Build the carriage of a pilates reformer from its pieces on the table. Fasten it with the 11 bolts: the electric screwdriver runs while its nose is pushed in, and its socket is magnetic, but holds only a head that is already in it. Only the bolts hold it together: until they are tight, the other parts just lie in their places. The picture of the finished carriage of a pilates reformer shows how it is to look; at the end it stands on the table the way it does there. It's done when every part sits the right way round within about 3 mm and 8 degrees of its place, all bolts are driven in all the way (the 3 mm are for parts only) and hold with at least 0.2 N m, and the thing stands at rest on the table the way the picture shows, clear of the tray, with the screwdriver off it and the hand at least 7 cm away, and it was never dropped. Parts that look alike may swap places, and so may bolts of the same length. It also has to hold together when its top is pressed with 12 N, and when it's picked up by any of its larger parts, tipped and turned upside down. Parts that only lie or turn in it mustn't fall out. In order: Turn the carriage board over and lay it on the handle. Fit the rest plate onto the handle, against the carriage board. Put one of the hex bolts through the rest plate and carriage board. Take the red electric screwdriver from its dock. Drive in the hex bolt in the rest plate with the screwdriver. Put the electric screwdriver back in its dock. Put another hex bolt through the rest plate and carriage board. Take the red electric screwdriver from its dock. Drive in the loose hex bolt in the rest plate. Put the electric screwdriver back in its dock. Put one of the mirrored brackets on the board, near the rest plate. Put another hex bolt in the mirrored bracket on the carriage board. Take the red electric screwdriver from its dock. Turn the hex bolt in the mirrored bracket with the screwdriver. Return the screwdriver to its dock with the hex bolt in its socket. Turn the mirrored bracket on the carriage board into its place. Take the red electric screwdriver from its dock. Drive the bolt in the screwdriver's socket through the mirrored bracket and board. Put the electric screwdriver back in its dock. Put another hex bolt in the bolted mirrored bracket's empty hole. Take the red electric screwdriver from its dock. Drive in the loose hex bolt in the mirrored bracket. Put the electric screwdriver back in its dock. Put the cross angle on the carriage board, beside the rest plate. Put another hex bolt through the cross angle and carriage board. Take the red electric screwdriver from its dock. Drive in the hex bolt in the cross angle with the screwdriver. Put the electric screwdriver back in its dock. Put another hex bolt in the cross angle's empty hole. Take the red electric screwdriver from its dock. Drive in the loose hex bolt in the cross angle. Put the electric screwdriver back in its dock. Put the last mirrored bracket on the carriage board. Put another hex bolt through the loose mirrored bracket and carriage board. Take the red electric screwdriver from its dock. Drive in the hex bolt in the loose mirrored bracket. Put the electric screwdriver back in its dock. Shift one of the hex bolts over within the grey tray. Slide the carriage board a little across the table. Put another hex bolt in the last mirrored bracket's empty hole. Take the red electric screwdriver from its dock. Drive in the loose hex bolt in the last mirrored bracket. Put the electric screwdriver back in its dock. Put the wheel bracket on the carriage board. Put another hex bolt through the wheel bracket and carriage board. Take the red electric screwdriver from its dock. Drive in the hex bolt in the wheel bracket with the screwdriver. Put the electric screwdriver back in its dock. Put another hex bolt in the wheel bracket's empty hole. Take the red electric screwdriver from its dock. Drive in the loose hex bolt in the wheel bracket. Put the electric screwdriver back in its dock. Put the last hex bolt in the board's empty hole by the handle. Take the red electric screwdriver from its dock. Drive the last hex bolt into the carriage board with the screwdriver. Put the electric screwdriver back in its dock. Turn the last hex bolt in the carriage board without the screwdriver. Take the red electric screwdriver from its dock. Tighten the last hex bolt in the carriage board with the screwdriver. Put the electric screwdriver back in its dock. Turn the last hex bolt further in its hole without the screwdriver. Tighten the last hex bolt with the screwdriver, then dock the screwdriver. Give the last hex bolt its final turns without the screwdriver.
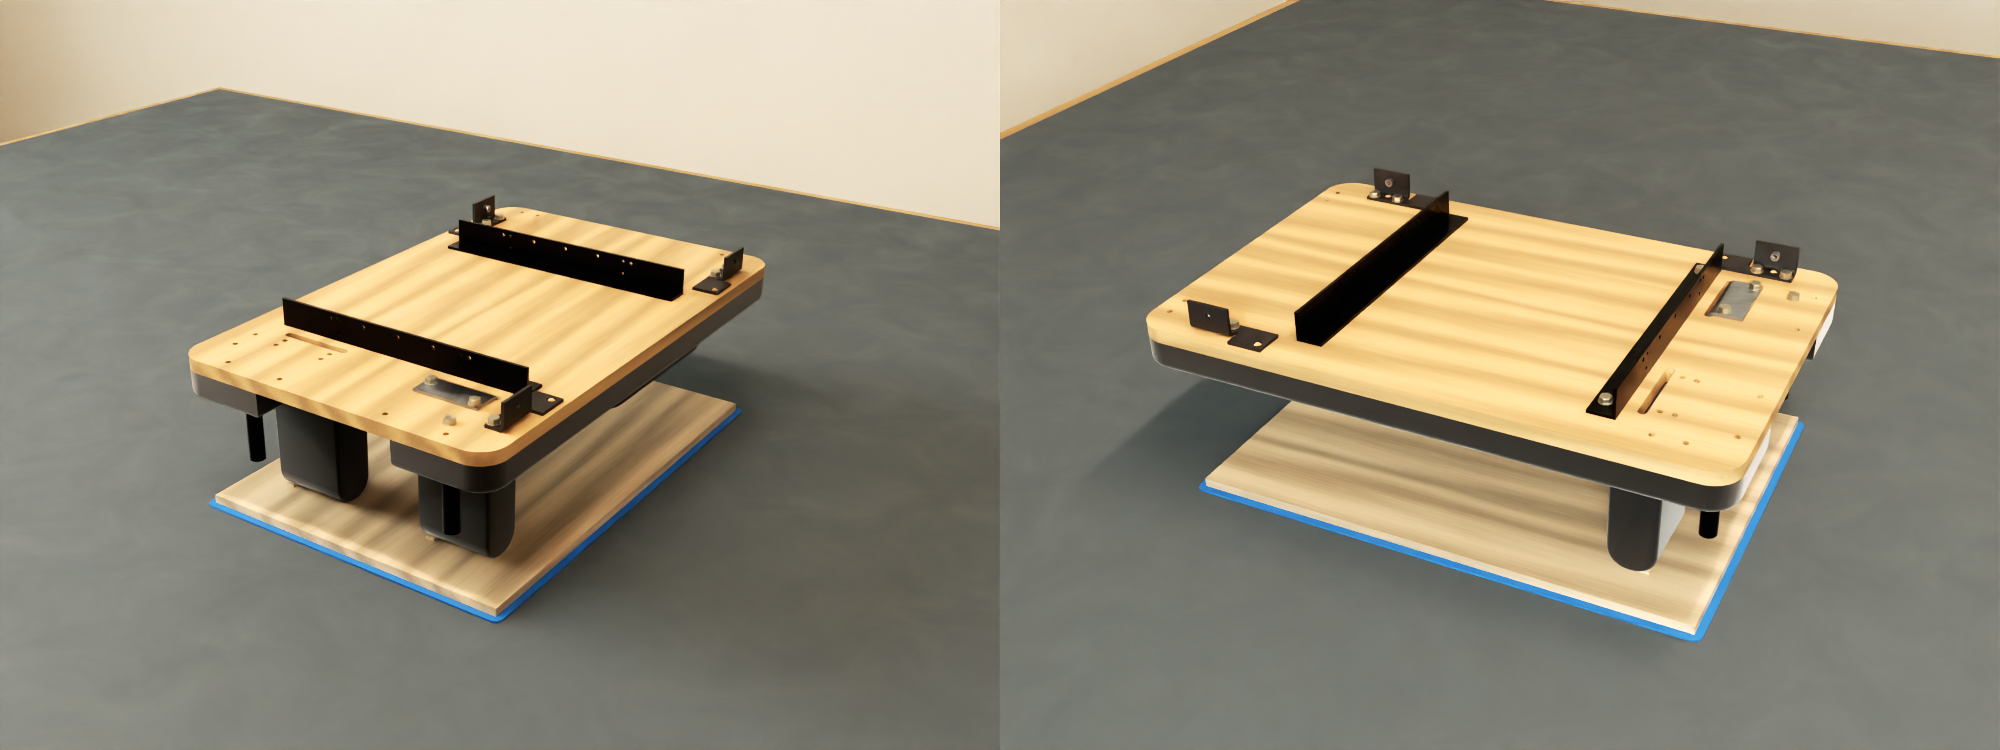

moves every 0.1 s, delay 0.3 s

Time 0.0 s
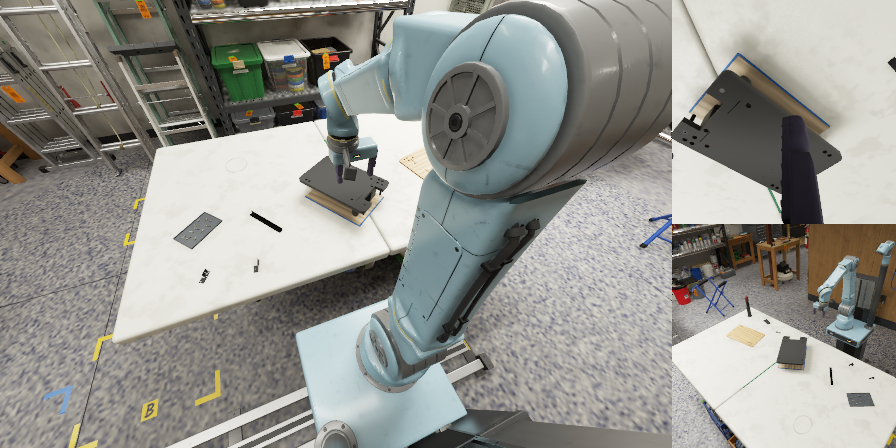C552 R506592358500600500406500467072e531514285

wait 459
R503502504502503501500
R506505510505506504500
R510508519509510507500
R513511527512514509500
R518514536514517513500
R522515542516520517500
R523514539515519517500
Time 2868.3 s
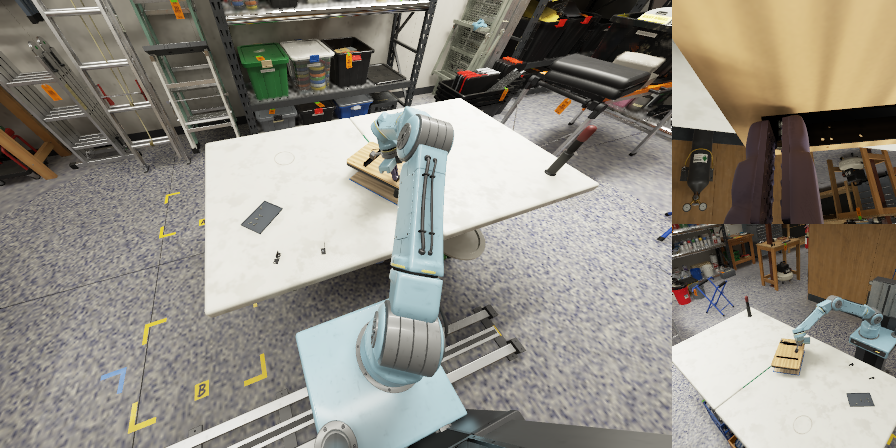C552 R563646425534591477553501585006e551568362

hold
hold
hold
hold
hold
hold
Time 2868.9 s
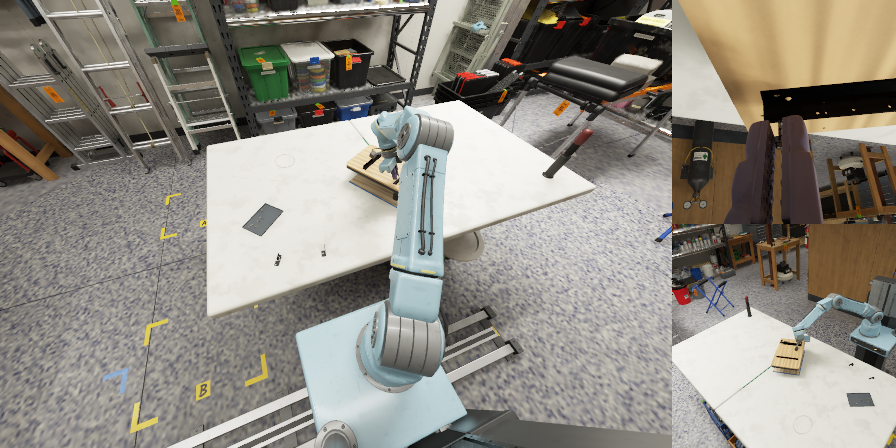C552 R563645425534591477553501585006e551567362

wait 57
R500496500
R499489500
R493487499499495501500
R485491498497486502500
R477498496496479502500
R471503494494474502500
R468506494493471502500
R466507494493469502500e490494497
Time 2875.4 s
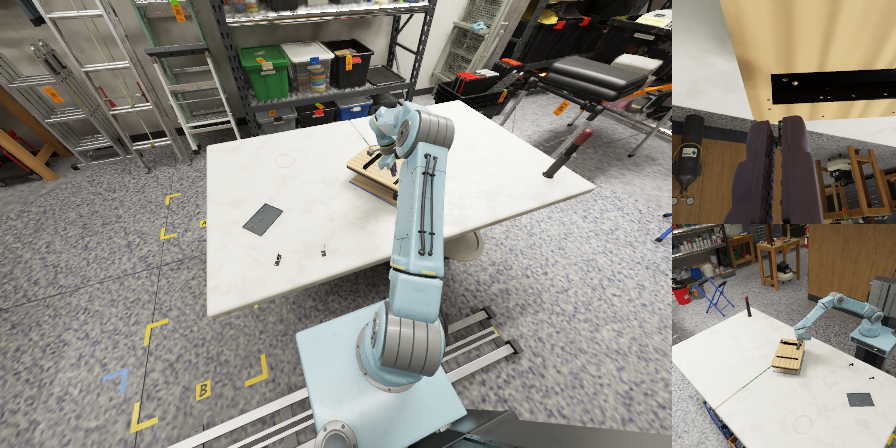C552 R560641425535591479545504589006e549564360

R465507493492469502500
R467506493491470501500
R466507494491469500500
R467506494491469499500
R468505494491470498500
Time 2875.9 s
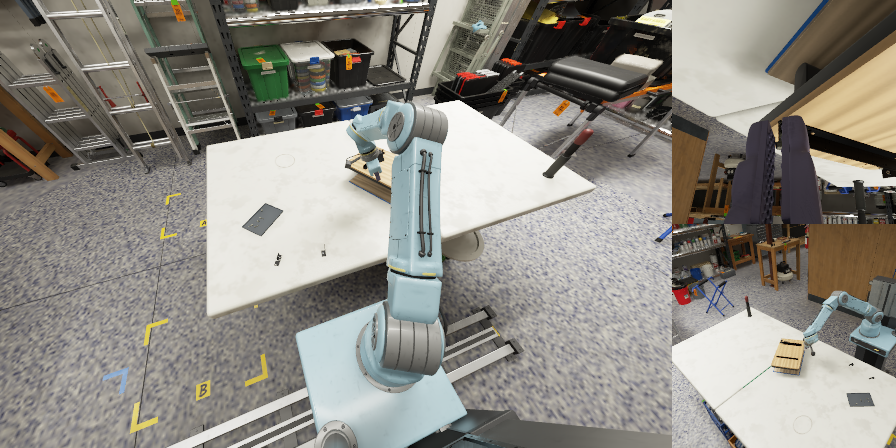C552 R543644421541591488492517598006e543560358

R467505494490470498500e484500500
R466505494490470497500
R466505493490470497500
R466505493489470496500
R467504494489471495500e480504501
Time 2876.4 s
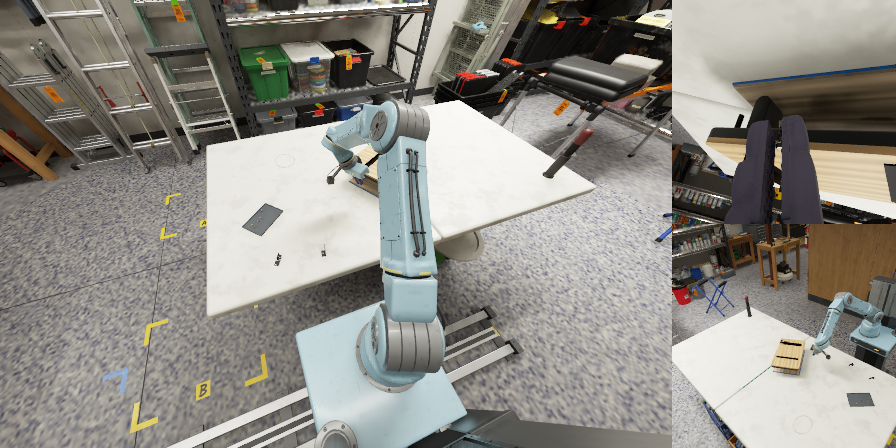C552 R525647418547588498440533573006e534559358

R466505494488471494500
R466506494488472494500
R466507493488472493500
R468507492488471492500
R469506492487472492500
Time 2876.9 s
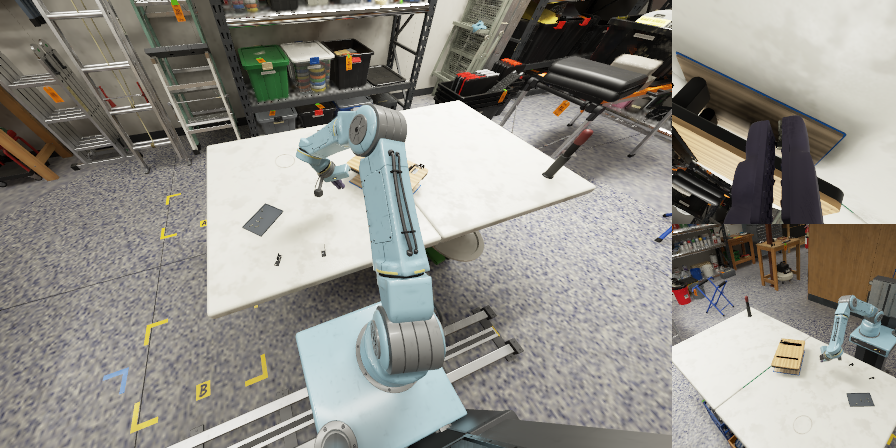C552 R506650414552585508416550521006e522561358

R469505493487473492500e477509498
R467506494487473491500
R467506496487473490500
R467505496486474489500
R466504494485474488500
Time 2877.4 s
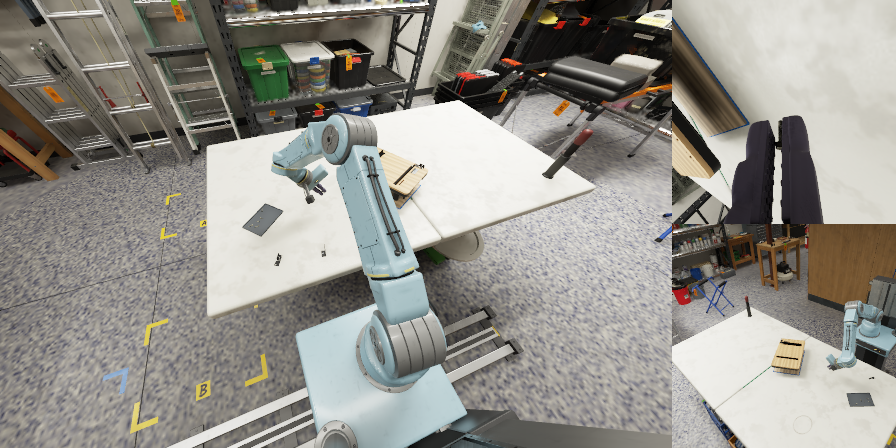C552 R488653411557580518428559463006e508565357

R466504493485474488500
R467505494485475488500
R468506494485475487500e473517493
R467505493485476487500
R467505493484476486500
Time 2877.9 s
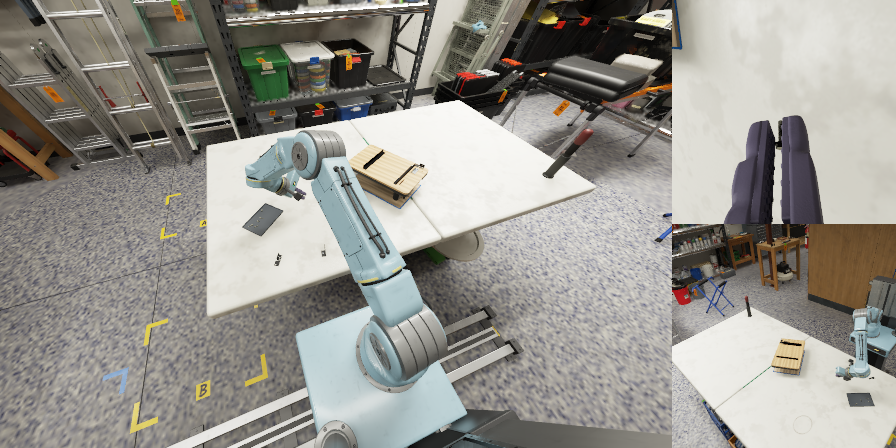C552 R469656408562574527471554421006e491571354

R466506493484476485500
R465507493484477484500
R466506494484478484500
R468506495484480485500
R472506495485482486500
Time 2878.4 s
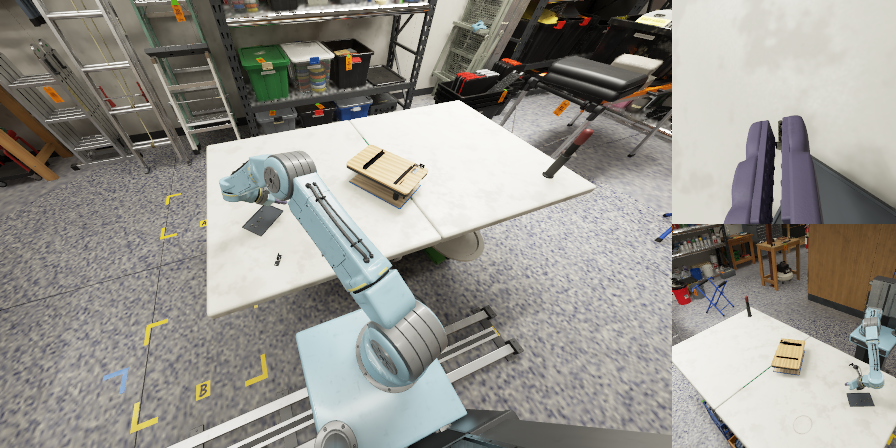C552 R451659404566566536523527407006e475581348

R479509496489486489500
R486513498493490493500
R494514500496495496500
R498511500
R499508500
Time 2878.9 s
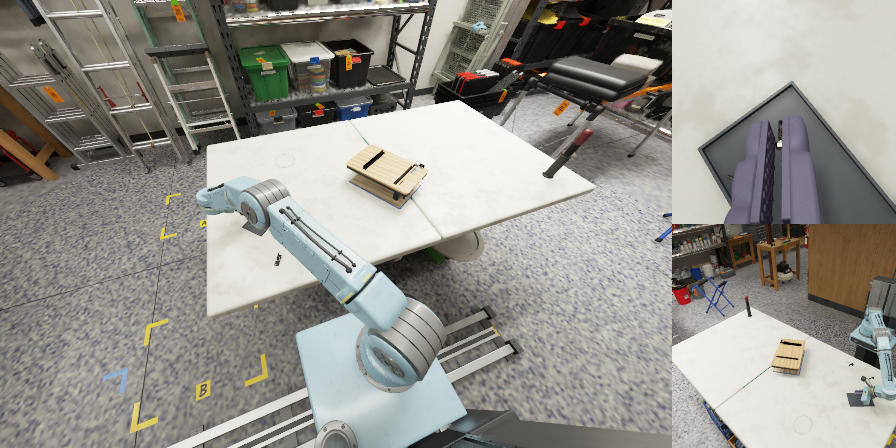C552 R435662402569559542557491418006e460596340

R499505500
R500503500
R500501500
hold
hold
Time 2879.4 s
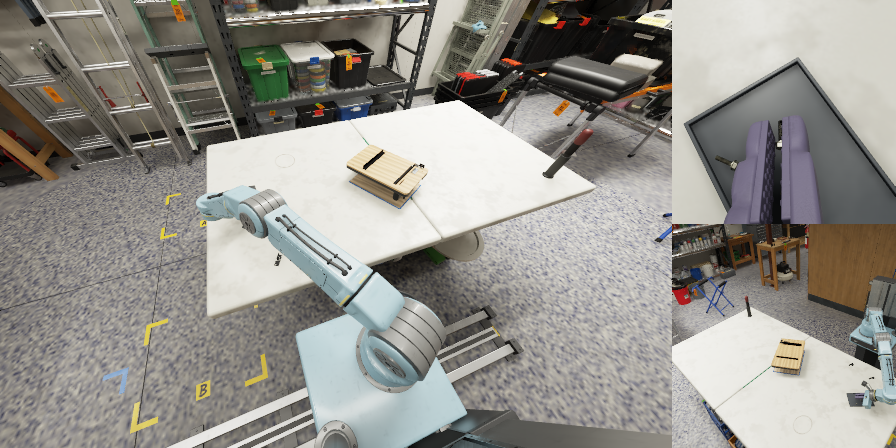C552 R433668402569558543560486421006e458602339

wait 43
R500501501
R500504501
R500505501
R499505501
R499504501
R499504500
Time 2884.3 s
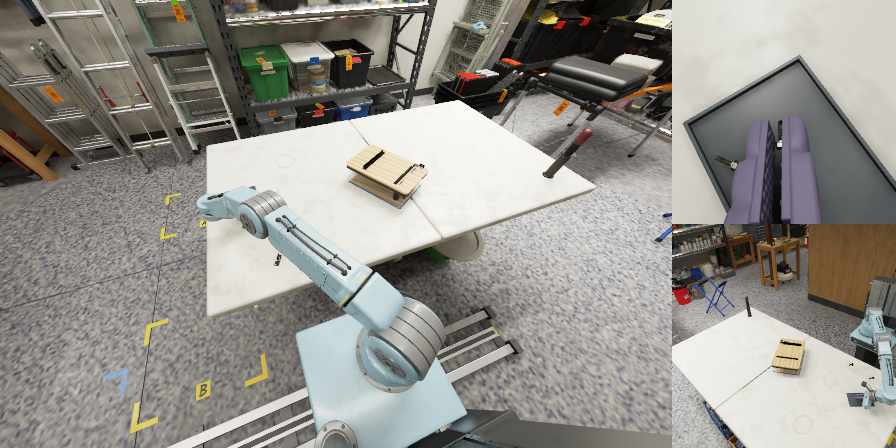C552 R433669402569558543560487421006e458603340

R499503500
R500502500
R501502500
hold
R500502500
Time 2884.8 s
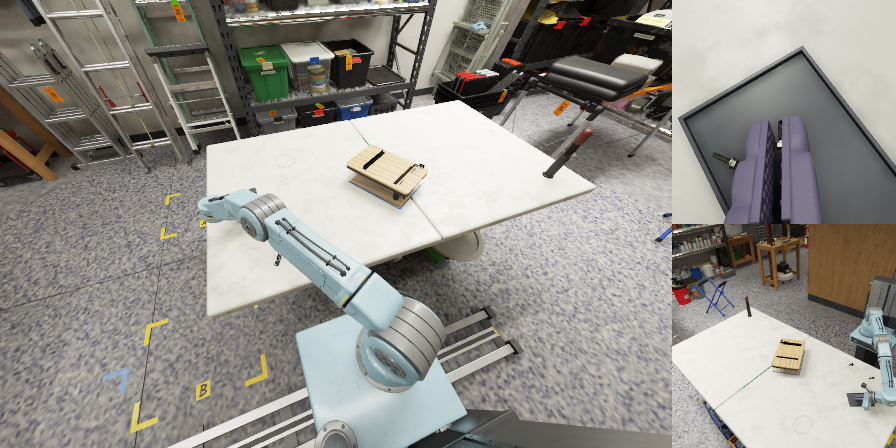C552 R433671402569558543560487421006e458605339

hold
R500501500
R500501500
hold
R500501500
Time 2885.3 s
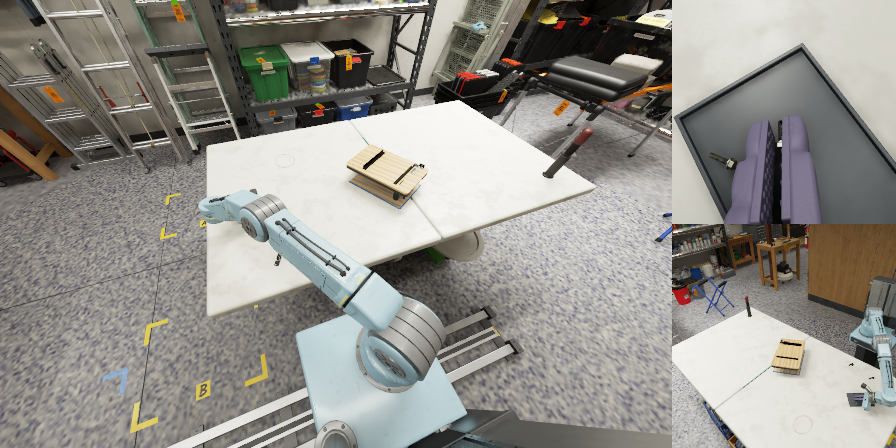C552 R433672402569558543560487421006e458606340

hold
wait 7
R500500501500500500504
hold
hold
R500500499
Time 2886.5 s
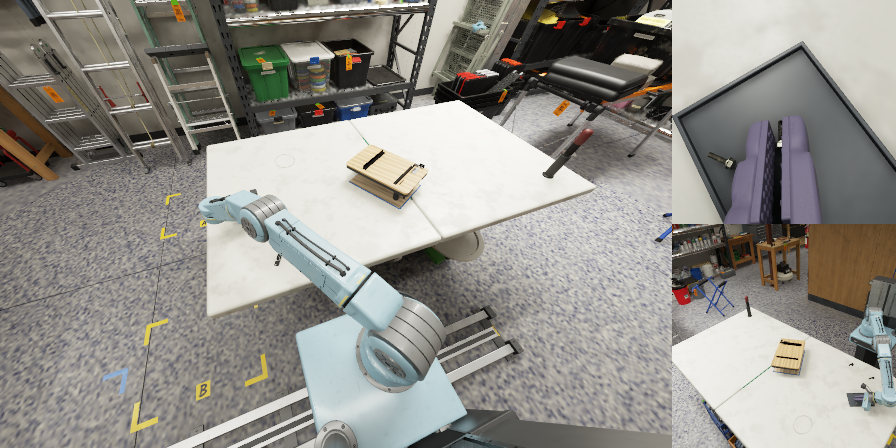C552 R433672402569558543560487421006e458606340

R500499499
R501497499
R501495499
R501494500
R501493500e503494503
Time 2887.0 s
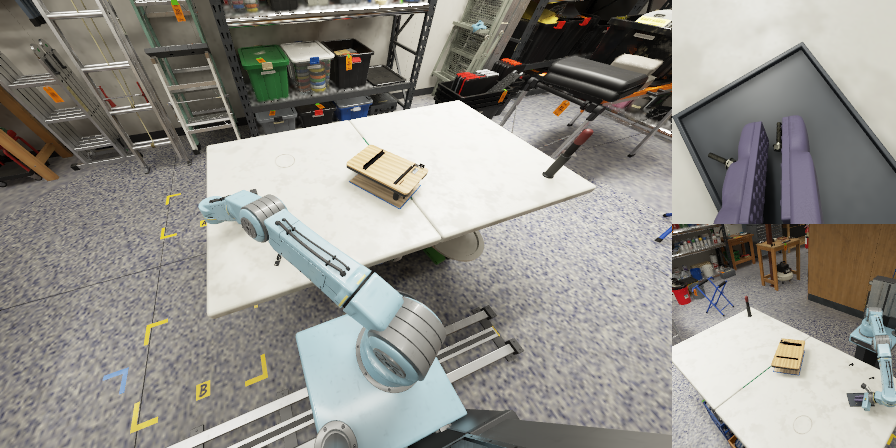C552 R433672402569558543560487421010e458606340

R501494499
hold
hold
hold
hold
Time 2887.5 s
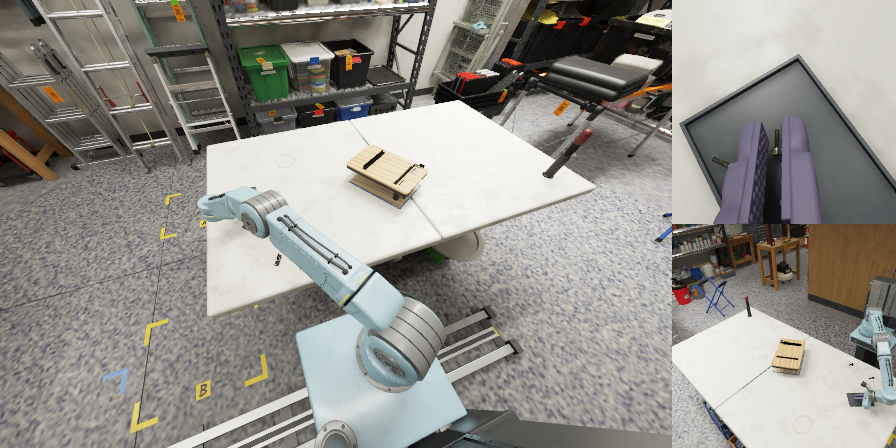C552 R433669402569558543560487421010e459603340

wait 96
R500497500
R500491500
R499488498503502502500
R497490496508506504500
R496497496509507505500
R497507498506505504500
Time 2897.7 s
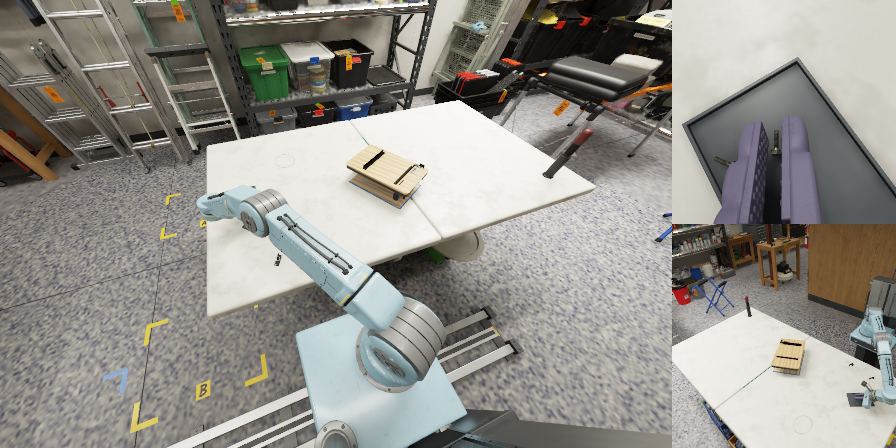C552 R433667402569558543560487421010e459601340

R499512499503503502500
R500510500
R500506500
R500504500
R499502500
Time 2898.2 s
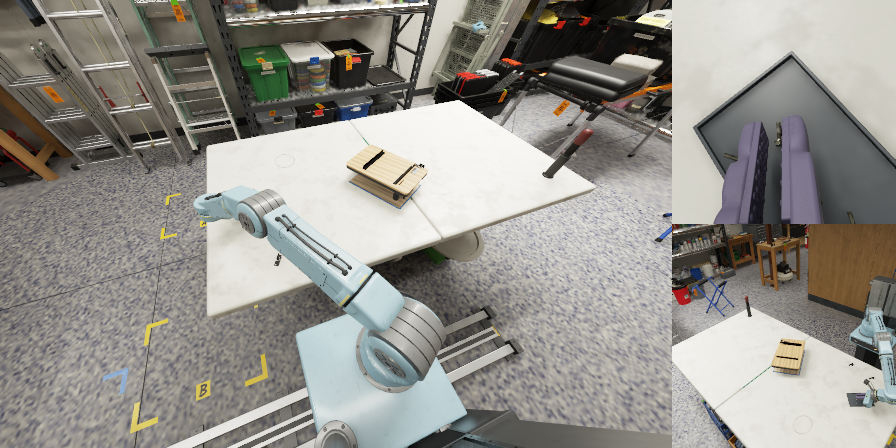C552 R432668400569558543553500415010e458602339

hold
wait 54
R500501500
R500502501500501500500
R500502502500502500500
R500503501500502500500
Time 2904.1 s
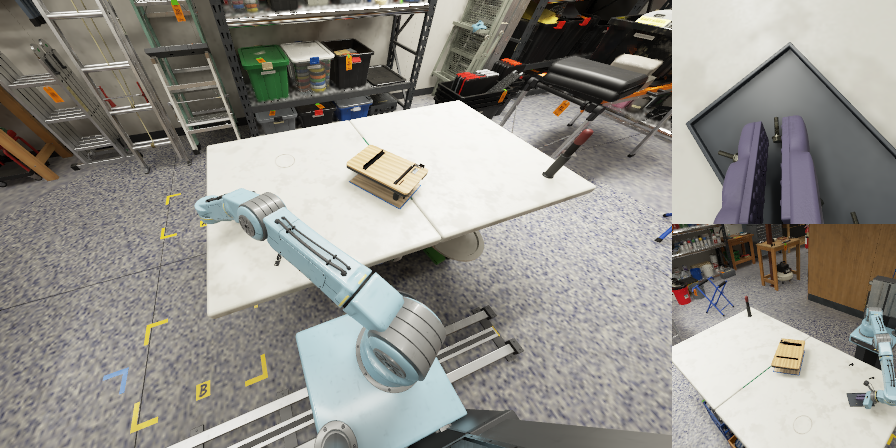C552 R432669400569558543553500415010e458603339

R500503501500502500500
R499503501
R500505500
R500504500
R500503501
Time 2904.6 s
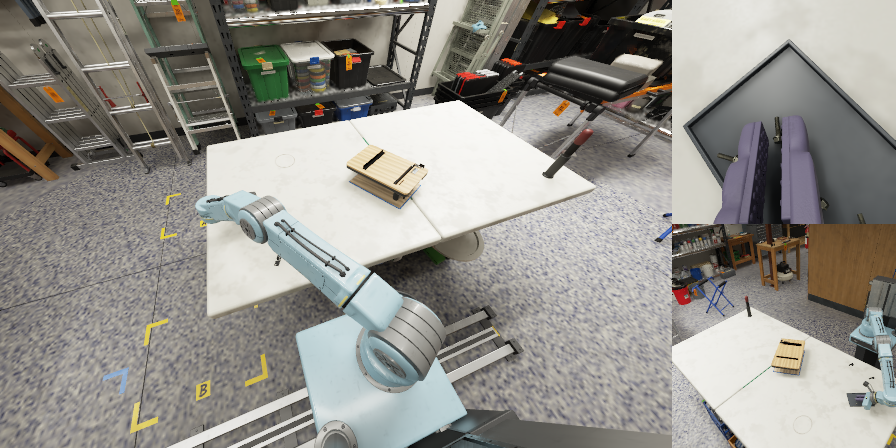C552 R432671401571558541551500414010e457607339

hold
R500501500
R500501500
hold
hold
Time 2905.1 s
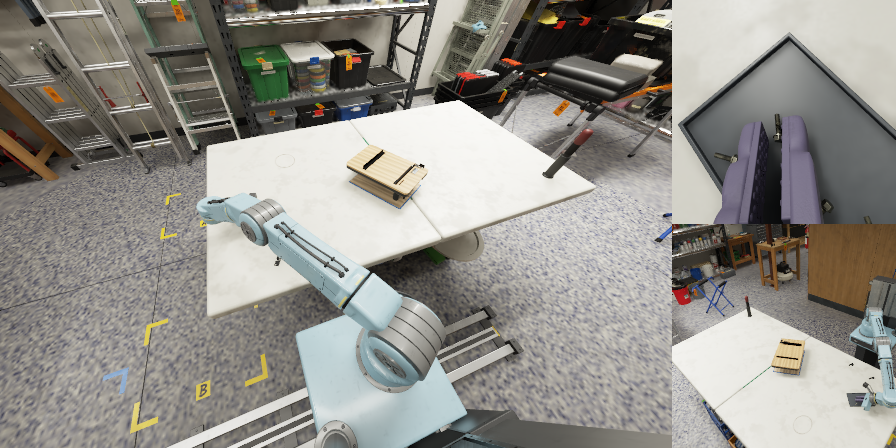C552 R432672401571558541550500414010e457609339

R501501500
hold
R500500500
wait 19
R499501500
hold
hold
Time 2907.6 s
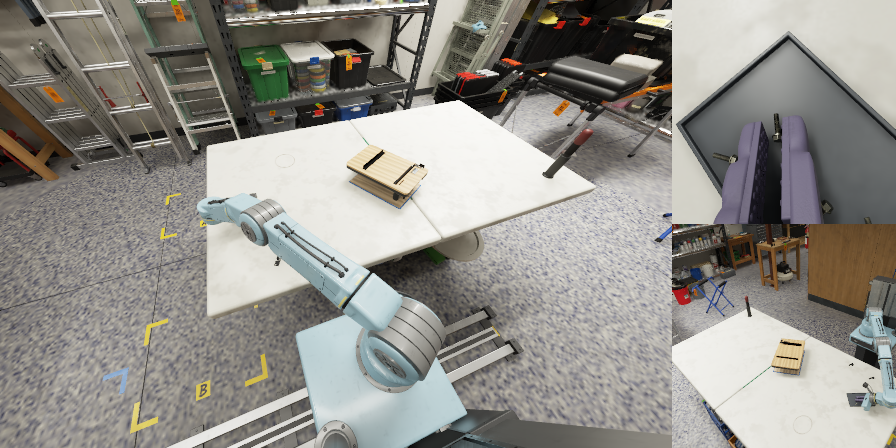C552 R432673401571558541550500414010e457609339

hold
R500501500500500500497
hold
hold
hold
hold
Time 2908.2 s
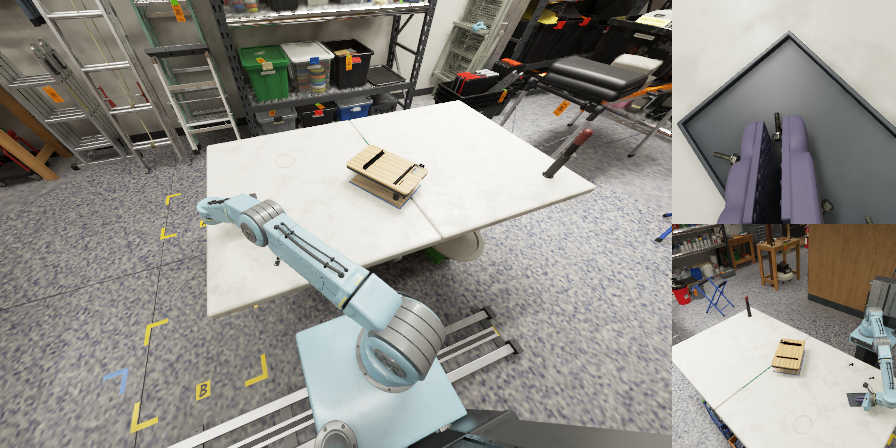C552 R432673401571557541550500414007e457610339

R500500500
hold
R500499500
R500498500
R500496500
R500496500
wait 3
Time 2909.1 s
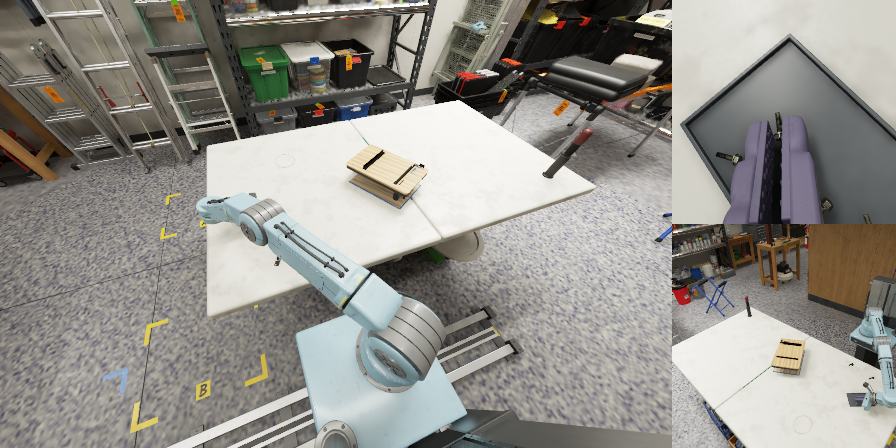C552 R432672401571557541550500414007e457609339

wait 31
R500497500
R501490500
R506486500502503502500
R514486503507508506500
R522488506511513510500
R529490507514517514500
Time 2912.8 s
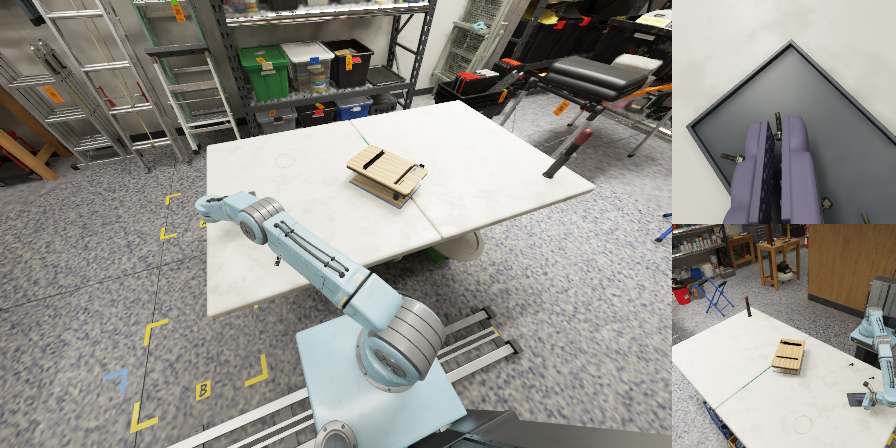C552 R432670401571557541550500414007e457606339

R534492507516520515500
R536493506517522515500
R537495506517523515500e533474518
R536495508516523514500
R536494509516524513500
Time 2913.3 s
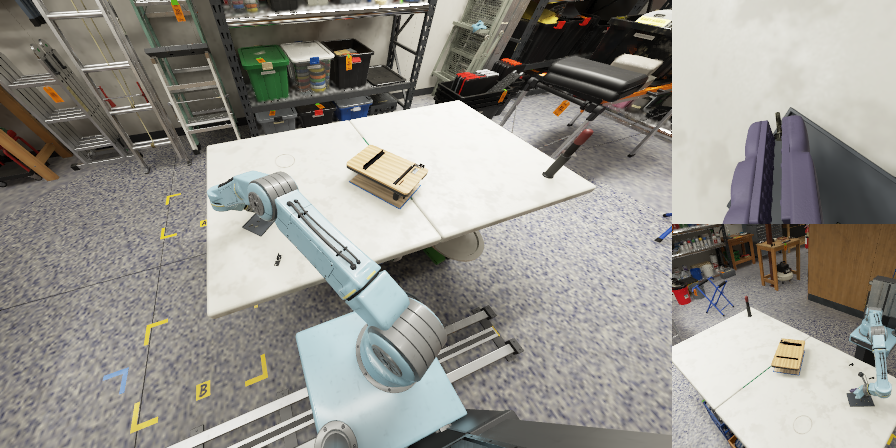C552 R445663404569563536524527407007e467590345

R536492507516524513500
R536492507516525512500
R536493507516525512500e532483511
R535494506516525511500
R536493506515526511500
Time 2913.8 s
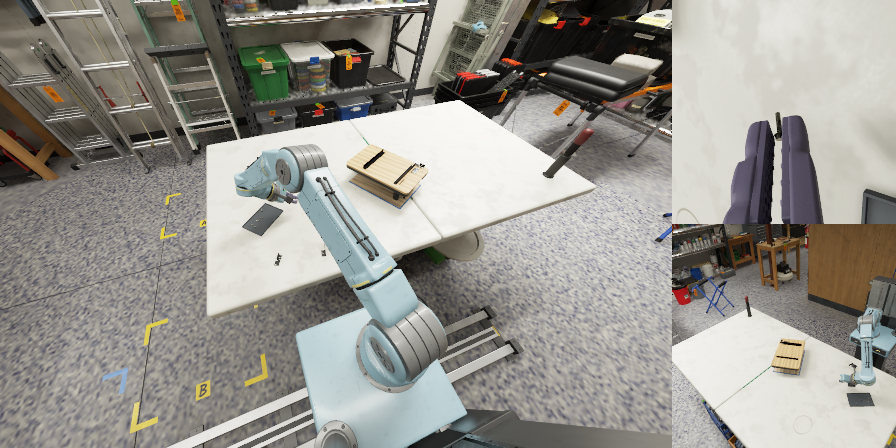C552 R465660408565571527473556421007e485577353

R535493506515527510500
R535493506515526509500
R535493506514526509500e531489505
R535493507514528508500
R535492508513528507500
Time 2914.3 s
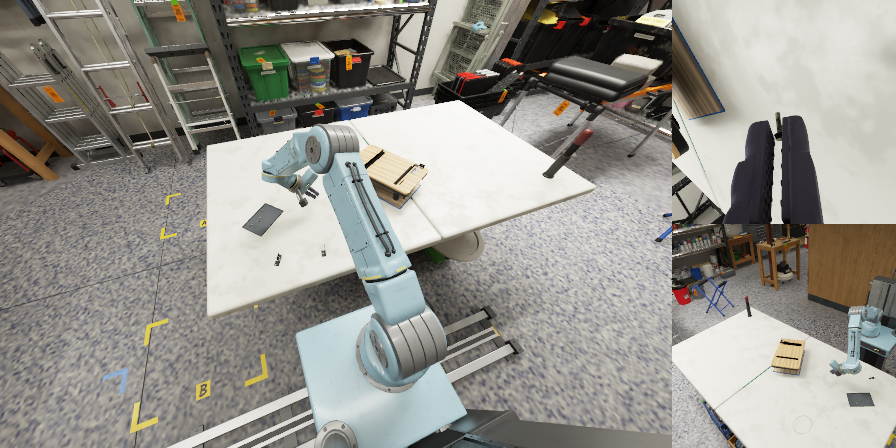C552 R485656411561577518431563464007e501568357

R535492507513528507500
R537493507513528507500
R535493507513528506500e527494501
R535493507512528505500
R535493507512528504500
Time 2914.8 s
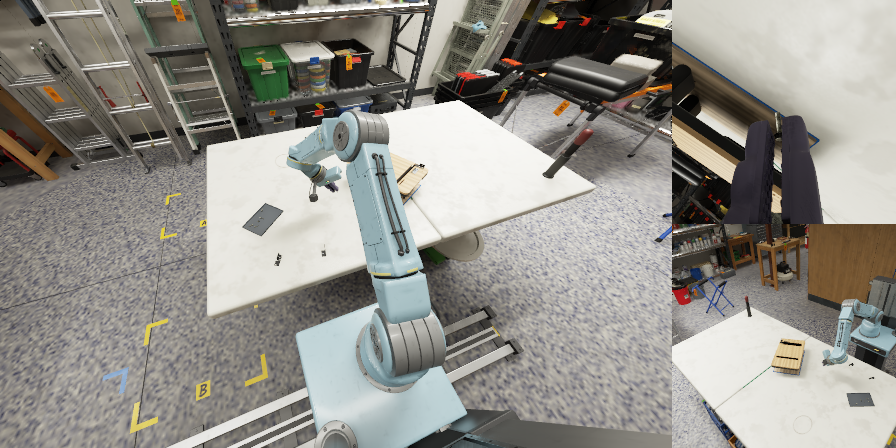C552 R504652414556582509418554521007e517563359

R536492507512529503500
R535492505511529503500
R536492505511530503500e522498500
R535492506511530502500
R536492508510530501500
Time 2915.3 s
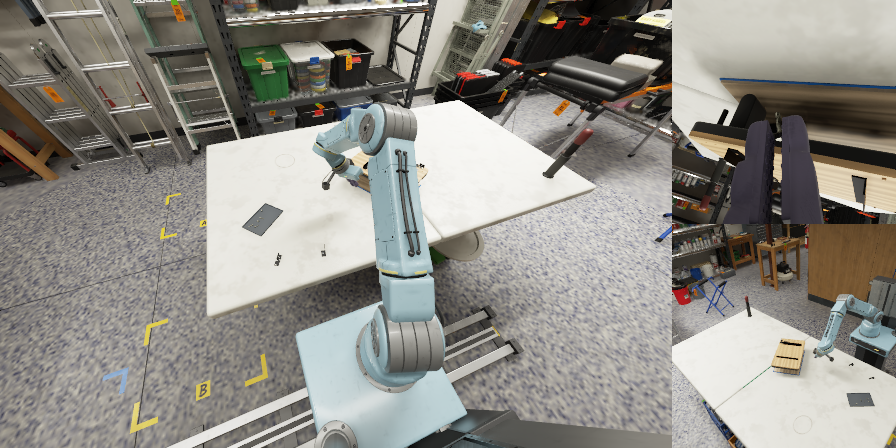C552 R523648418551586500440536572007e529559358

R535491508509529500500
R536491508509530500500
R536491507509530499500e518505502
R535491507509529498500
R530493507508525498500
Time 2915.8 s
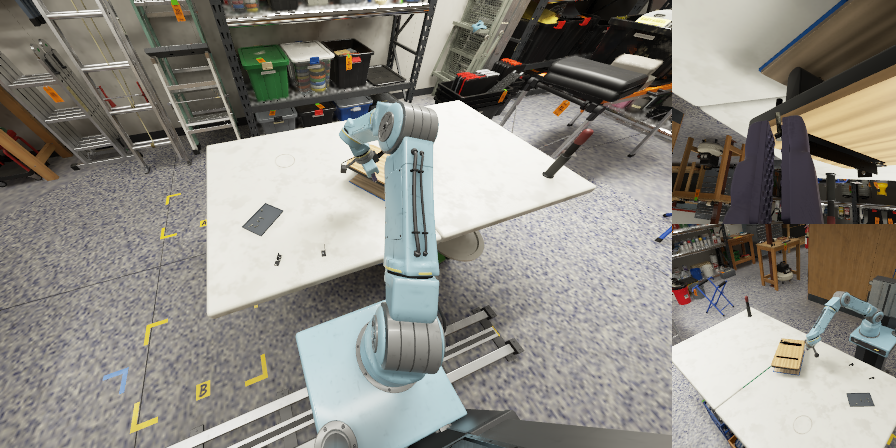C552 R543644422545589489490517598007e539559358

R525496506506521498500
R519500503504516499500
R512503501503511499500
R505506500502505499500
R501507499
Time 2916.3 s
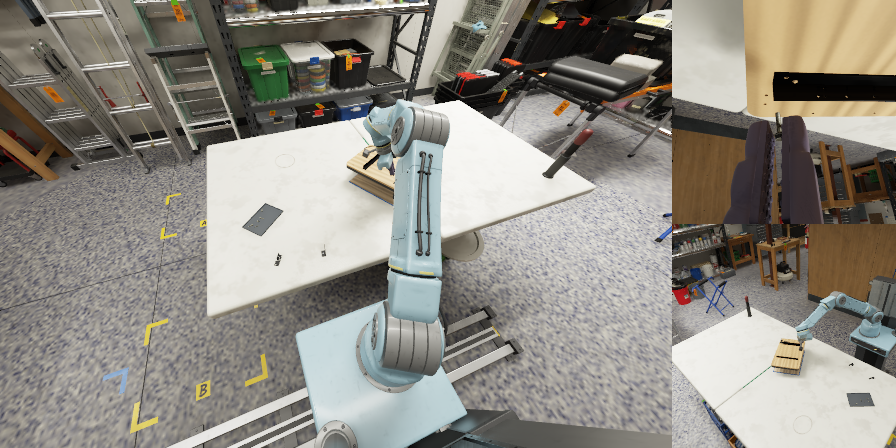C552 R560640425540590481539502592007e547563360

R500506499500501500500
R500504499
hold
hold
hold
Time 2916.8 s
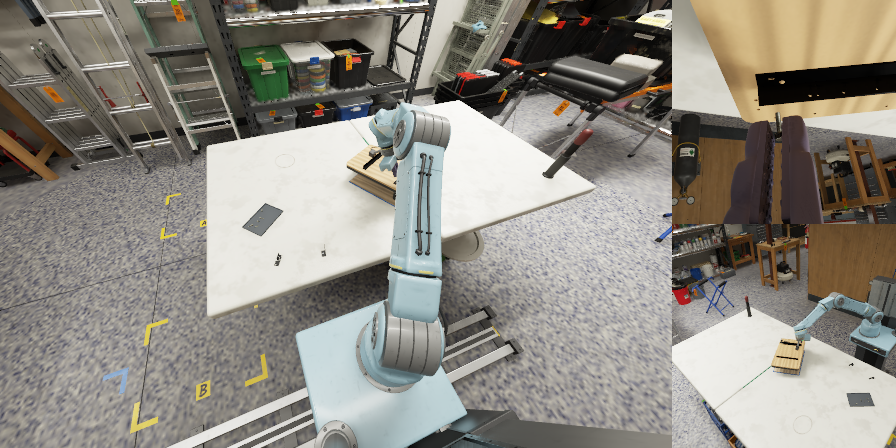C552 R564642425539590479550498587007e548565361

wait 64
R500502500
R500506500
R500509500500499500500
R499509500
R499506500
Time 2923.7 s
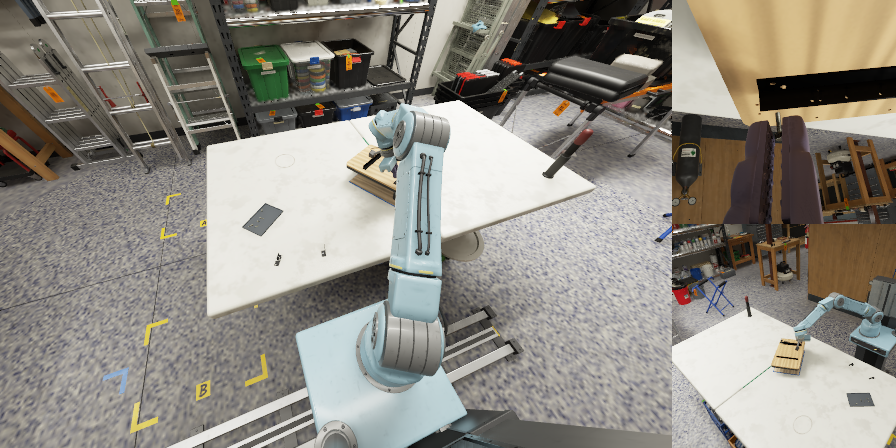C552 R564644425539590479550498587007e548565361

R500504500
R500502500
R500501500
hold
hold
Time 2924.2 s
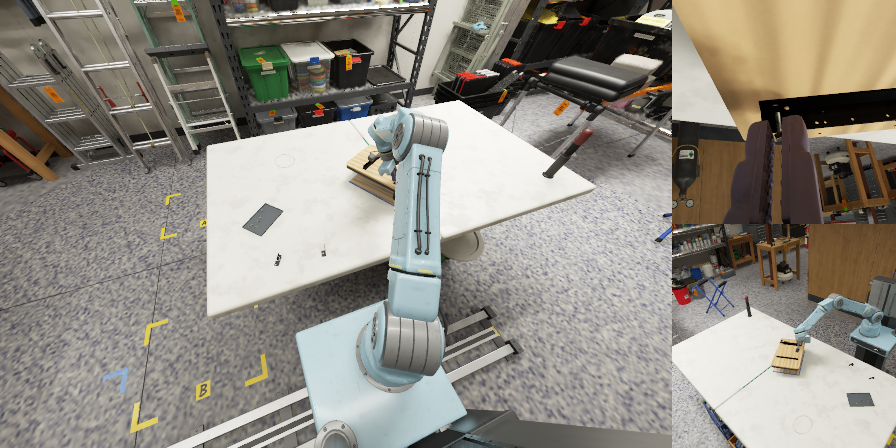C552 R563647425539590480549498587007e548567362

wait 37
R500500500499500502500
R500500500499500503500
hold
hold
hold
hold
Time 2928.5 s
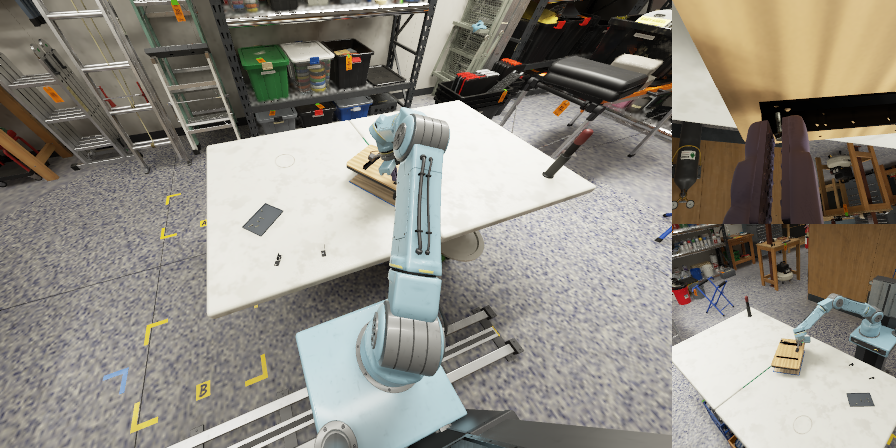C552 R563647425537591479549500587007e549567362

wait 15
R500502500
R500504500e504504500
R500506500
R500506500
R499504500e499505499
hold
hold
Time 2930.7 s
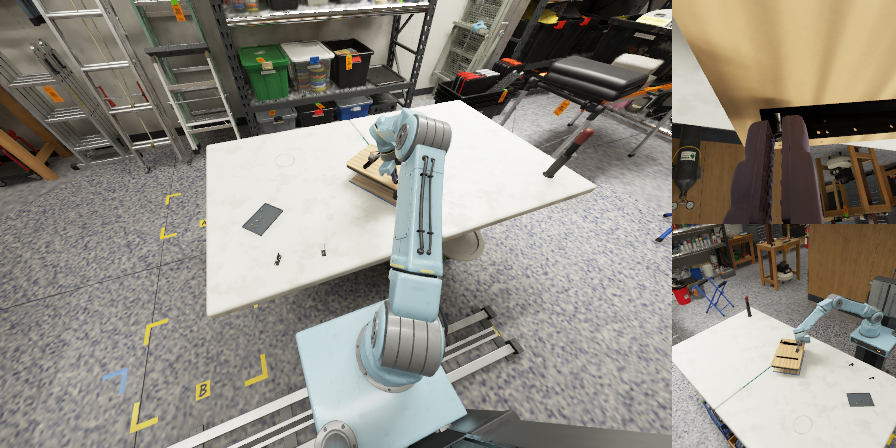C552 R563648425537591479549501587007e550568362

hold
hold
hold
hold
hold
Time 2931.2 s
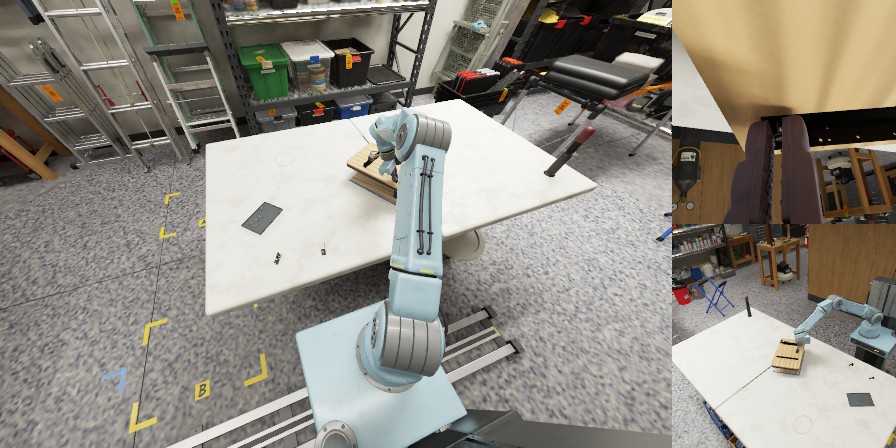C552 R563647425537591479549500587007e550567362

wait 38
R500501500
hold
R500502500
hold
hold
hold
hold
hold
